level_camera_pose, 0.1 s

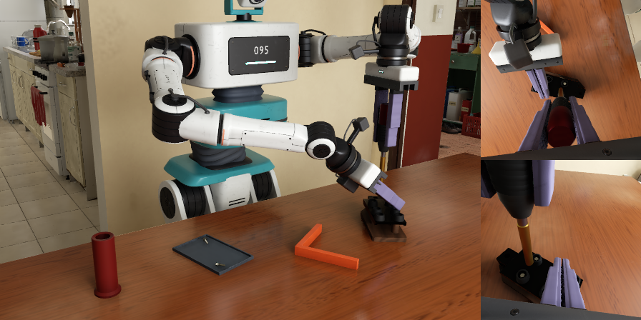R 351 405 1018, 73 63 26, 34 0 -94, 2. L 326 268 1061, 0 100 1, -35 -1 94, 32. Base. Camera 480, 0 29 96, 100 0 0
R588601504573563526534500406002 L581567515500600501465499594032 B500500500

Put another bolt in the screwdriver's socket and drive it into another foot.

R587600504572564526534500406006 L584565512500600500465500594022
